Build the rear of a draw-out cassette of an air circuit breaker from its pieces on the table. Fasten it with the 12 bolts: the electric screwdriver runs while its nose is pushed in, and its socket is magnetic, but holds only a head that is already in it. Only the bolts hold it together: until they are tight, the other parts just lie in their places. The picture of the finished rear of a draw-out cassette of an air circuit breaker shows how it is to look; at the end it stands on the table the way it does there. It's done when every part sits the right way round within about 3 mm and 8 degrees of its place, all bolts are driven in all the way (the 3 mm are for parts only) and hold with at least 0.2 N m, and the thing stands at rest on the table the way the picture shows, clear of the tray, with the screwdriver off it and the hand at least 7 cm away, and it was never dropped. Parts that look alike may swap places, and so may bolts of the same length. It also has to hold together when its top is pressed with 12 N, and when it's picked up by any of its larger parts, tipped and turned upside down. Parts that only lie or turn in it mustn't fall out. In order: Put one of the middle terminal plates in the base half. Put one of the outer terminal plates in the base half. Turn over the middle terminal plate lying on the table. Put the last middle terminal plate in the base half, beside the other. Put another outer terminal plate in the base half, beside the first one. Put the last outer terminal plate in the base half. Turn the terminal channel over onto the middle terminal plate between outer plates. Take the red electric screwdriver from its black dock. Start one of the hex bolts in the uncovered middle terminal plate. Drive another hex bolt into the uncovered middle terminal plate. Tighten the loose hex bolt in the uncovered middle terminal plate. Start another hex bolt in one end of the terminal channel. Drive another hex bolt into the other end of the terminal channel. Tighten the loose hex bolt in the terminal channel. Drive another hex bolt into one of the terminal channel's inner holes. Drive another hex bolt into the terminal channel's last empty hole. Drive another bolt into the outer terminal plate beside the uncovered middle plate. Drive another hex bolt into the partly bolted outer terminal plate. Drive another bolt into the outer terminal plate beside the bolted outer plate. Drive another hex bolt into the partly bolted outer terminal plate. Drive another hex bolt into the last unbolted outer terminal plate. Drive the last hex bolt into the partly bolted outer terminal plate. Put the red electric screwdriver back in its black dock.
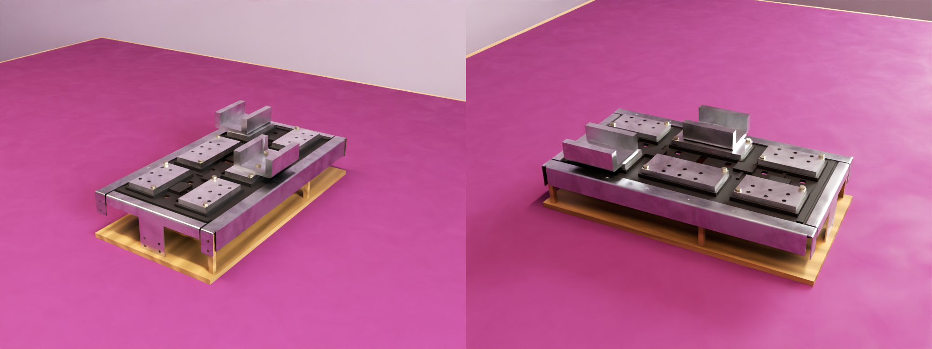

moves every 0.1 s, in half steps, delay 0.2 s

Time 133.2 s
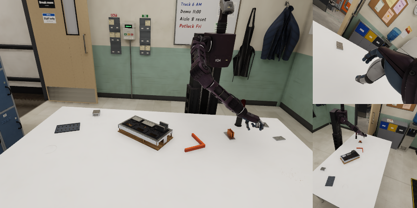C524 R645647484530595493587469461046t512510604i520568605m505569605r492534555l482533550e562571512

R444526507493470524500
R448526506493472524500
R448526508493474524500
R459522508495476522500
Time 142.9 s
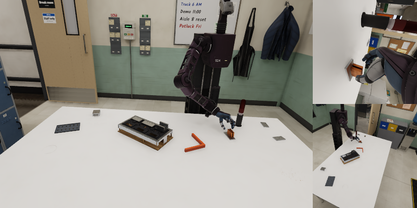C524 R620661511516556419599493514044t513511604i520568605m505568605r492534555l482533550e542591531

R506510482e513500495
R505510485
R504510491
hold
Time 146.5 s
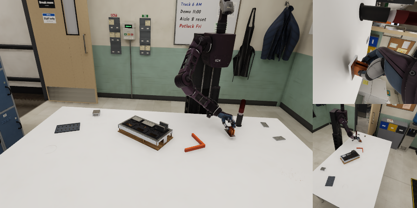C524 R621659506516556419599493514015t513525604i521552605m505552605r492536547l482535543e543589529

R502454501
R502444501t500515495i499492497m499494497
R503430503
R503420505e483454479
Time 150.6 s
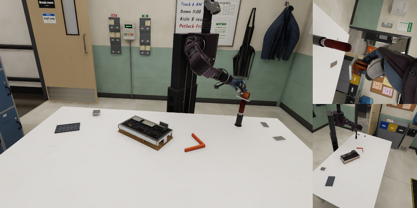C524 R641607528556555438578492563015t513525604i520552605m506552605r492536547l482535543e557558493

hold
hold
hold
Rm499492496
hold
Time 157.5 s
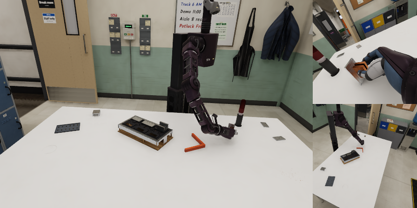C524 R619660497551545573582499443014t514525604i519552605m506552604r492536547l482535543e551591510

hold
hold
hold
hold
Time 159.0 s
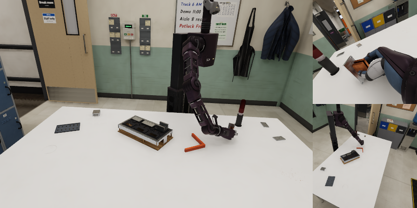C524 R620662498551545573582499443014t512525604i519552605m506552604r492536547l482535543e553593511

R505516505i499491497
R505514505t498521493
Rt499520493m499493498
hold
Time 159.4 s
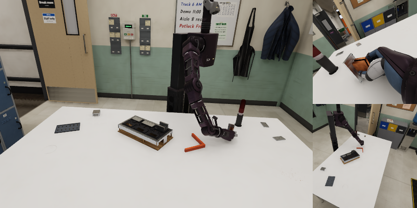C524 R620664498551545573582499443014t512524604i520551605m506552604r492536547l482535543e556595513

Ri498492497
Rt499520493
Rt499519493
R506508507t499510498i500496499m499497499
Rt501500500i501500500m500499500
Rt500498500i500502500m500502500
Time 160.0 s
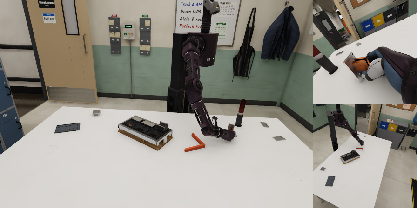C524 R620664498551546573582499443015t512524604i520551605m506552605r492536547l482535543e557595513

Rt500497500i500504500m501504500
Rt500491500i500512500m500512500r500500501l500500501
Rt501480499i500520500m500520500r500497503l500499504
Rt501478499r500498505
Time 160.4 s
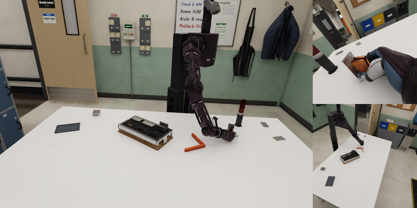C524 R621665498551546573582500443022t512520604i520554605m506555605r492536547l482535543e557596513

Rt501485499r500499503l500499502
Rt500499500r500500502l500498503
Rt500505501r500500502
Rr500500503
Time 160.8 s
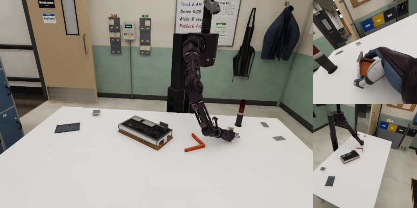C524 R621666498551546573582499443061t513499603i520573605m506573605r492534551l482533546e557596513

Rr500500503l500500501
Rr500500504
Rr499500504
Rr499500504l500501501
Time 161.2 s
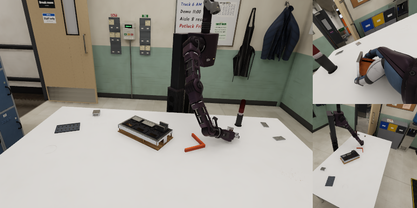C524 R620666498551546573582499443056t512504604i520573605m506574605r492534553l482532549e557596513

hold
Rr500500502
Rr500500501
hold
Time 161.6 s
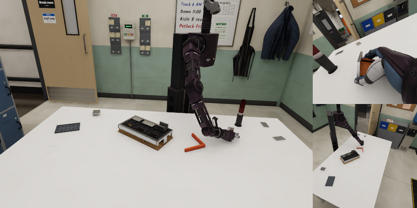C524 R621666498551546573582499443056t512505604i520573605m506574605r491534557l482533550e557596513

Rr501500500
hold
Rr501500499
Rr500500499
Rr500500498
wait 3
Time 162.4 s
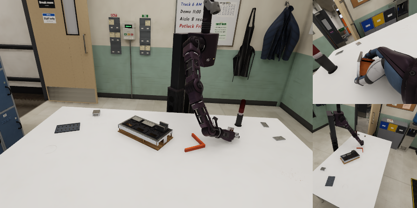C524 R621666498551546573582499443056t512505604i520573605m506574605r492534556l482533550e557596514

hold
hold
hold
Rr499500500
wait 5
Rr501500499
hold
hold
hold
Rr500499500
Rr500499501
hold
hold
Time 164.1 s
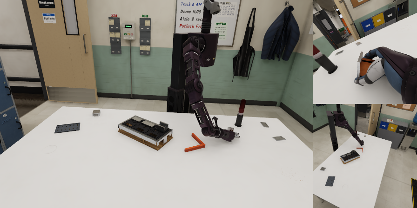C524 R621666498551546573582499443056t512505604i520573605m506574605r492534556l482533550e557596513

hold
Rr500501501
hold
hold
Rr499500500
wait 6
Rr501500500
hold
hold
R500498500
R496494493
R490488484
R482484476
R479480474497502503500t500502500i500498500m499499500
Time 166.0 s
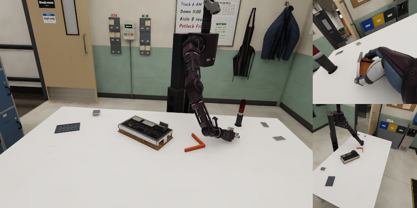C524 R620665498551546573582499443056t512505604i520573605m506574605r492534556l482533550e558596513

R483478479493502504500t500509500i499494500m499496500r500500499l501500499
R486476485489502505500t501518499i499490500m500492499r500500497l501500498
R492476492481504509500t501521498i499489500m500489499
R495472497474506512500t500495500i500503501m500501501r500500501l500500501
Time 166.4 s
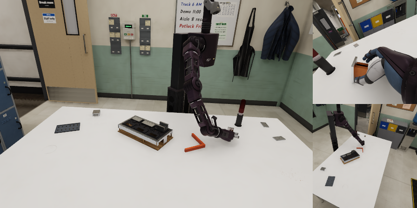C524 R617662493551548571582499442051t513507605i520571605m505572605r492534556l482533550e553592510

R496468501468506514500i501507500m500505501
R495466503464506515500
R497466505465506517500
R499468506465506517500i500501500
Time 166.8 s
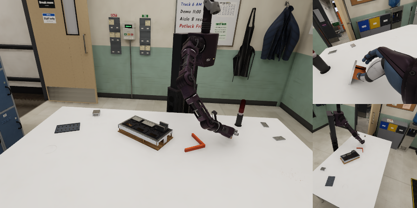C524 R615657491549563560580496440042t513514605i520568606m505569605r492534555l482533550e541583506

R499474506465506517500t500499500
R497480505465508518500
R497484505467508518500
R499484506467506518500
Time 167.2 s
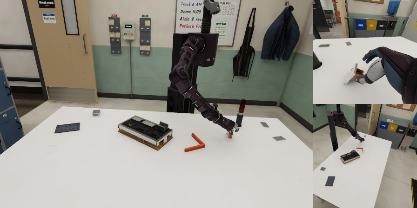C524 R614651491543581540578489438050t513509604i520571605m505571605r492534555l482533550e531575504

R502484508466504520500
R503484505466506520500
R504488507468506520500
R504490509468504522500
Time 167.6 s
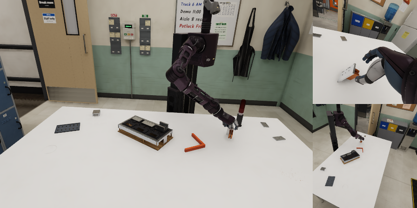C524 R613648491532593517577485438050t513508605i520571605m505571605r492534555l482533550e527572505

R505492511468504522500
R505492511467504524500
R505494511467502524500
R507494511469500524500
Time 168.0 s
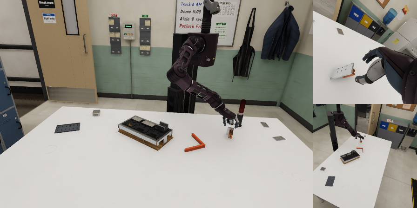C524 R614646492519598494577482439050t513508605i520571605m505571605r492534555l482533550e529573504

R508496515469500524500
R509498519469500526500
R510498518469498526500
R513498520469498526500
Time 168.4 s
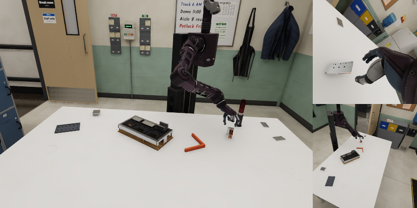C524 R614645494502596472580481442050t513508605i520571605m505571605r492534555l482533550e535577504

R513498520469496524500
R518500524470494521500e520566541
R518504523474492521500e488602587
R508508517476494522500e477604604
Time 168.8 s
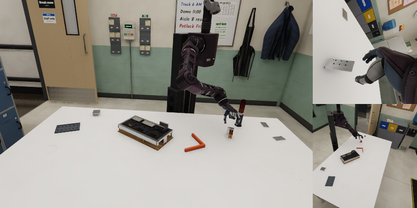C524 R616644497487587452584484448050t513508605i520571605m505571605r492534555l482533550e543583505

R502510516473494523500e492582594
R507514519471492523500e508562578
R512520524470490521500e516548566
R514524525470490521500e519538555
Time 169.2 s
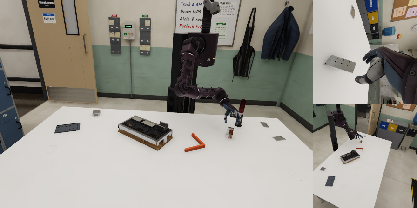C524 R618645500477574437588488454050t513508605i520571605m505571605r492534555l482533550e542602522

R514522525472488519500e518530549
R513520522476488518500e515524544
R509520512481492515500
R505526505486494510500e508514527
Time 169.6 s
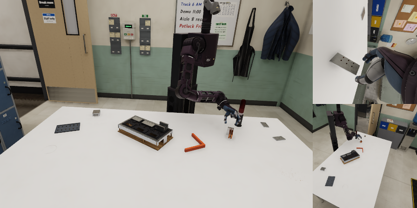C524 R620649504473556422593493463050t513508605i520571605m505571605r492534555l482533550e545610534

R503526497493496504500
R498524492e498506517
R498514492500500500500
R499506496
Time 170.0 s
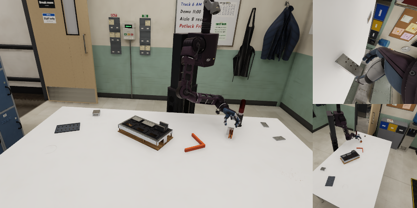C524 R621653505473545415595497468050t513508605i520571605m505571605r492534555l482533550e547613540

hold
hold
hold
hold
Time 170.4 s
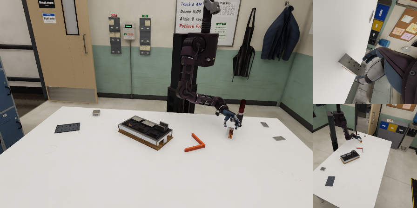C524 R621655504473545415595497468050t513508605i520571605m505571605r492534555l482533550e547613541

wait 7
R500502498
R499504494500502502500e498504509
R495506489
R492506485e495504512
R492506483500502500500
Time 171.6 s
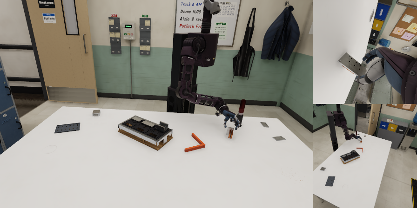C524 R620656503472546416594497467050t513508605i520571605m505571605r492534555l482533550e547613542

R495506487e496504511
hold
R501502498
R502500500500500502500
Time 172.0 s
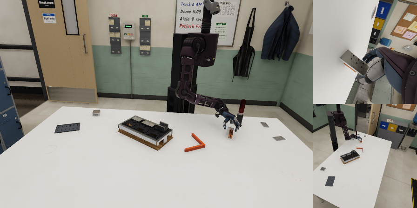C524 R619657500471546416594497466050t513508605i520571605m505571605r492534555l482533550e546614543

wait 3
Rt500502500i500497500m500498500
Rt500504500i500498500
Rt500511499i500495500m500495499r500500498l500500499
Rt501519497i499491499m500491498l500500498
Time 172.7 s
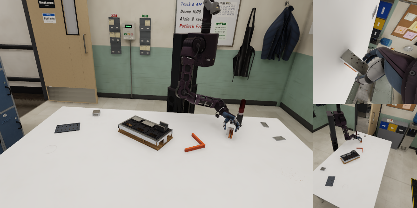C524 R619657500470546416594498466049t513508605i520570605m505570605r492534555l482533550e546614544

Rt501519496i499489499m500490498r500500497l501500498
Rt500496501i500499500m500499501r499500500l501500500
Rt500496501m500501501r500500502l500500502
Rt500506499i500497500m500498500r500500501l500500501
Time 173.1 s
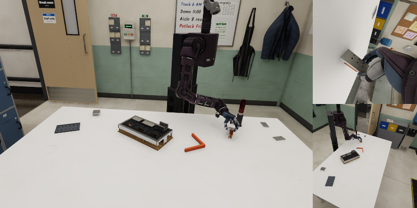C524 R619657500470546416594498466032t513519604i519564605m505564604r492534553l482533548e546614544

Rt501517496i500493499m500493498r500501498l500500498
Rt502521494i499490498m500491497r500500497
Rt502519495
Rt502519495i499489498m499490498r500500498l501500498
